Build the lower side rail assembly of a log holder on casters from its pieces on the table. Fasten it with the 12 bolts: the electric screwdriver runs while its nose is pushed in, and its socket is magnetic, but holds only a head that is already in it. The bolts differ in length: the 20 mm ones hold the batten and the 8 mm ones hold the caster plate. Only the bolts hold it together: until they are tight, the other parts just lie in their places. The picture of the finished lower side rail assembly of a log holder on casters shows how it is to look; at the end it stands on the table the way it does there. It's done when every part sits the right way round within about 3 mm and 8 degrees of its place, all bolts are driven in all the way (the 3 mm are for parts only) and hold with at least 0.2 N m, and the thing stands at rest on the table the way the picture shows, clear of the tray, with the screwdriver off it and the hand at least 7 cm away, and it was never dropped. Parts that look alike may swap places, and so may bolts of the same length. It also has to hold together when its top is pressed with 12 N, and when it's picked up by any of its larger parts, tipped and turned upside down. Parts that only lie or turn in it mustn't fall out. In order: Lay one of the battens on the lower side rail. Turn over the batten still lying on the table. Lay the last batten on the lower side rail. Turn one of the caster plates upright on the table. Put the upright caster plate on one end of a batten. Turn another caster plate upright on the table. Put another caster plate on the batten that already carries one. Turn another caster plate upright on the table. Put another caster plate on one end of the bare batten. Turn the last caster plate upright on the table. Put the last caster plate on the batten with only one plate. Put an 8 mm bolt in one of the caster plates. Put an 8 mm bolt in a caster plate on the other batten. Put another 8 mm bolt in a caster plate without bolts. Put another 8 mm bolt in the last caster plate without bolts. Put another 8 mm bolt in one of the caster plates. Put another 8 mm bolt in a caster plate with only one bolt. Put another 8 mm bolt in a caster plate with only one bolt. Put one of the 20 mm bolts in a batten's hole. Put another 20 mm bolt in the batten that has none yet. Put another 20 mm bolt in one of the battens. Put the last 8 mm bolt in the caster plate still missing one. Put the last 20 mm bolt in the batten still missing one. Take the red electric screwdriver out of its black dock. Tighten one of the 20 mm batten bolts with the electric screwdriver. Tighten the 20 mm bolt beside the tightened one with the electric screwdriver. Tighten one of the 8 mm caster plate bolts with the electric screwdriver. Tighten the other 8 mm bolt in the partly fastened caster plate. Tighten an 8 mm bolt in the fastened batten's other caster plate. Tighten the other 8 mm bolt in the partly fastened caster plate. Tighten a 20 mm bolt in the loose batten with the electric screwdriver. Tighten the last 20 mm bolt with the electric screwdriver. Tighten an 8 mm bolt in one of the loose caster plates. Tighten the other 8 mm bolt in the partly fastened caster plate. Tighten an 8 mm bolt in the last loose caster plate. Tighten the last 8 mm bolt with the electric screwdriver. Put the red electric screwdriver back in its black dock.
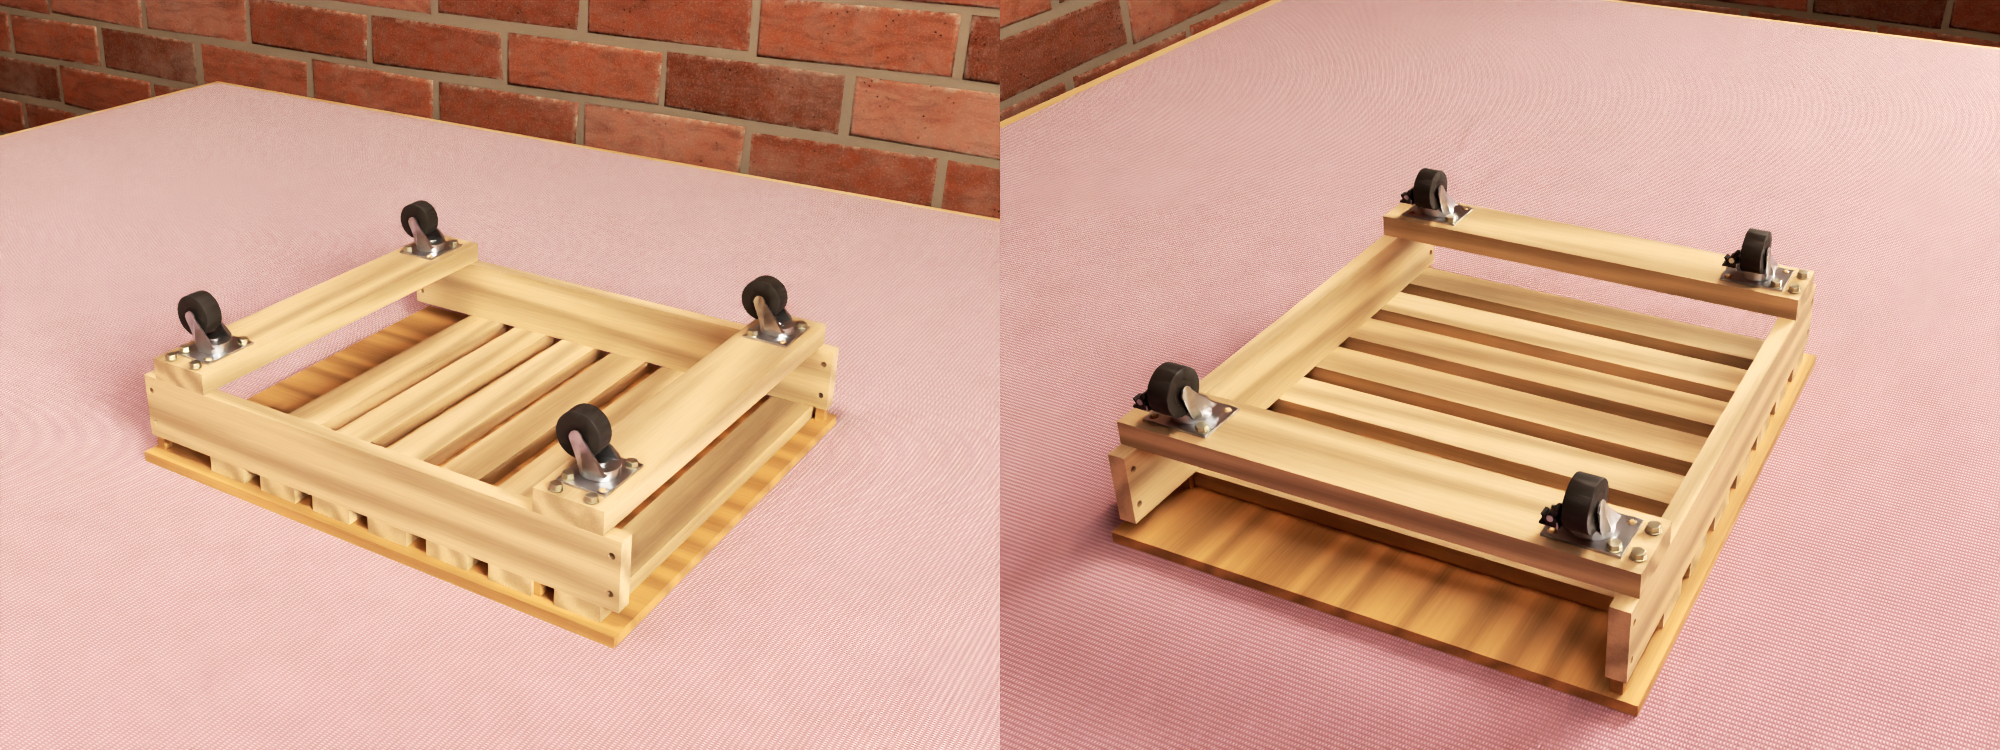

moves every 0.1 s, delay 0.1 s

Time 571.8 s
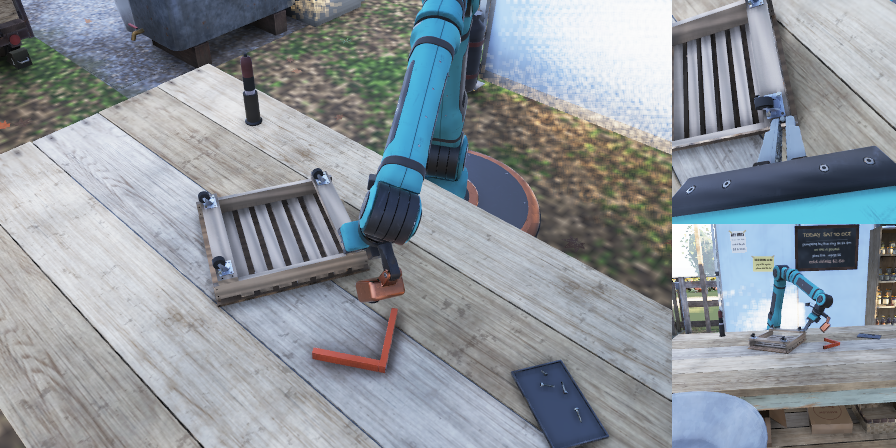C543 R512704454482583553595501530011

R500498500
R501496500
R501494498
R501492497
R501491496
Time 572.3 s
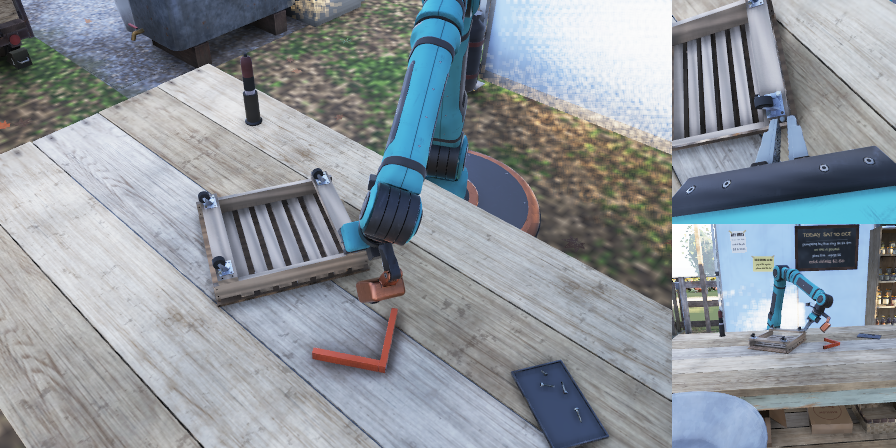C543 R512703453482583553595501530011

R501491497
R501492498
hold
hold
hold
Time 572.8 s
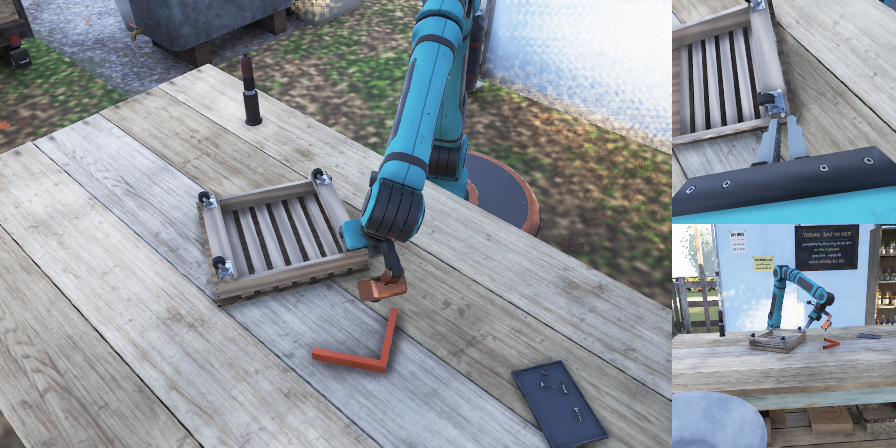C543 R512700451482583553595501530011

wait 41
R500498501
R500496501
R501494500499500499500
R503491498498498497500
R508491494496496495500
R518496486493493491500
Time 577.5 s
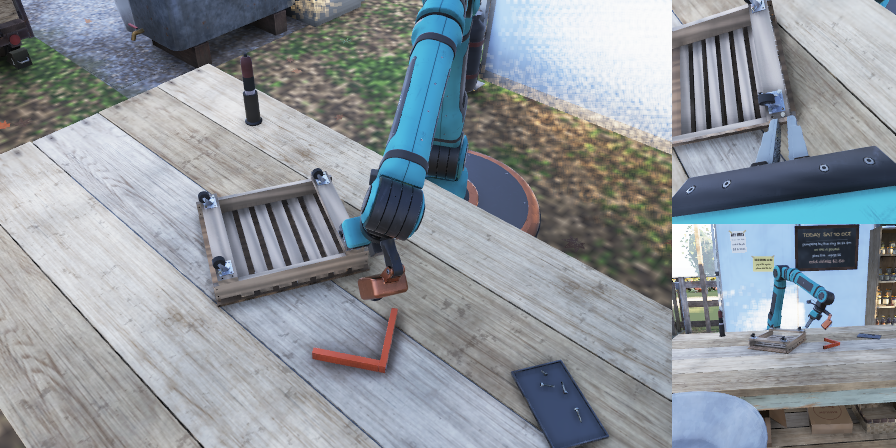C543 R513699451483584551595500532011

R528501478490490487500
R537504470487488484500
R543504465485487483500
R547503463485486482500
R548501463485486481500
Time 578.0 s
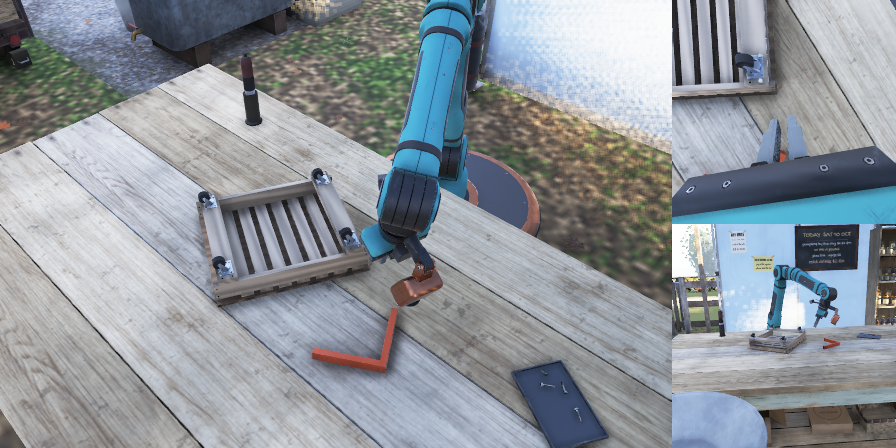C543 R528700438495594533587487548011

R547500462485486480500
R547499462484486480500
R546500462484486481500
R547500462484486481500
R547500462484485481500
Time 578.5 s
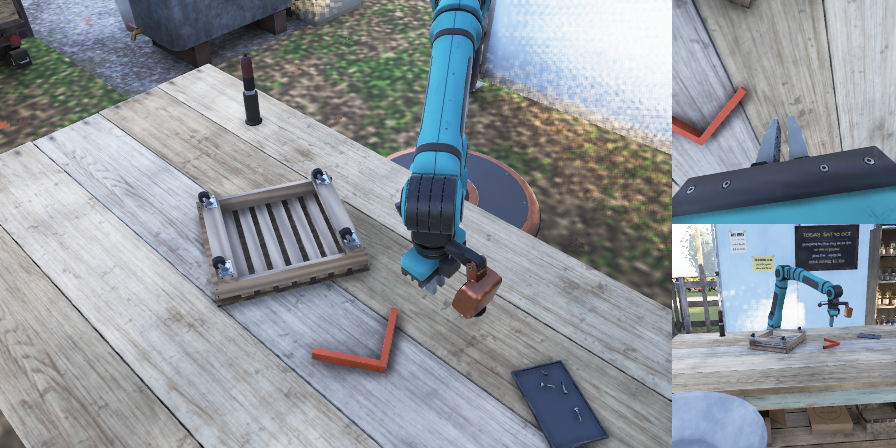C543 R549700420518598512568479571011

R547499461485485481500
R546499461485486481500
R546501461485486480500
R547504462484486480500
R546508464484486480500
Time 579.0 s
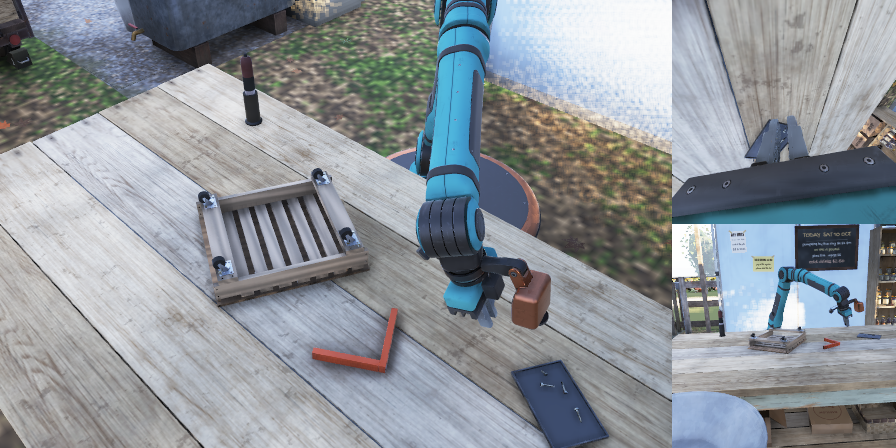C543 R570701402545589497543481588011

R542514467485486481500
R535518471485486481500
R527520478486487482500
R519518485488489484500
R513516492491492488500
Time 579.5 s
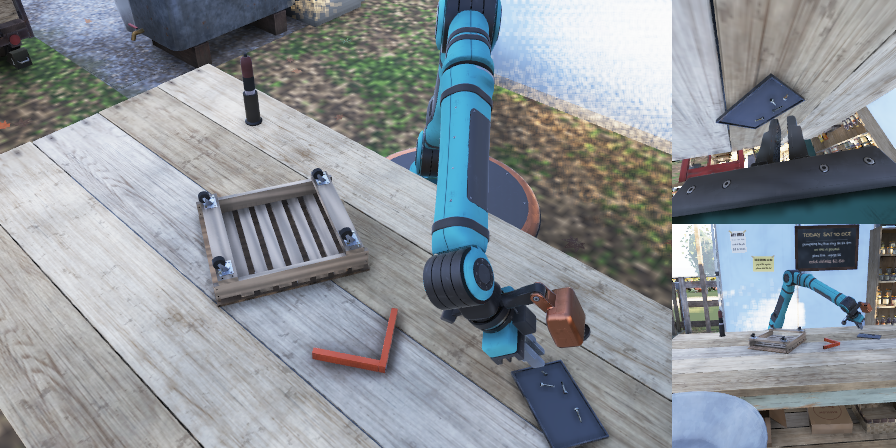C543 R586709388569572491518494598011

R508512495493495492500
R505510498496497496500
R502507499
R501505500
R500503501
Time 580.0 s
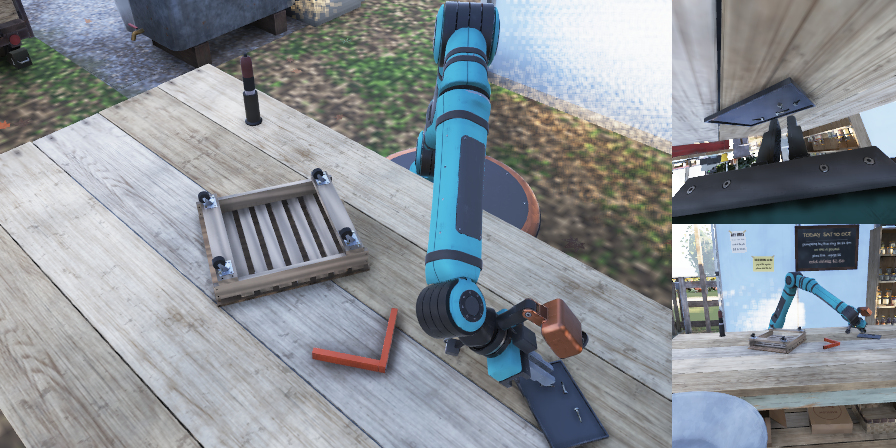C543 R589714386576564491511501599011

R500501501
hold
R500499501
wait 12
R500500501
R500503501
